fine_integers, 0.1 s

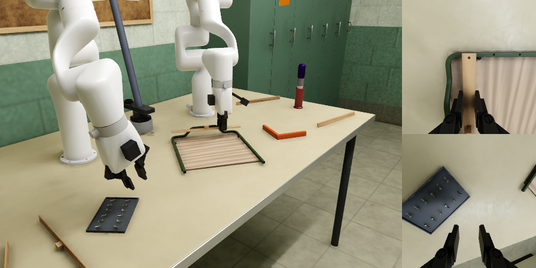R 492 -391 107, 0 29 -96, 3 96 29, 34. L 341 145 66, 0 -1 -100, 82 -57 1, 18. Camera 1127 -812 512, -64 68 -37, 73 68 -2
49170,-39134,10684,-413,-31009,-4643,3398,34060,14472,6617,27768,14540,-26,1770

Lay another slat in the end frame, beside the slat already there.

49804,-44191,9831,-562,-31225,-3420,3399,33958,14618,4995,27767,14596,35,0
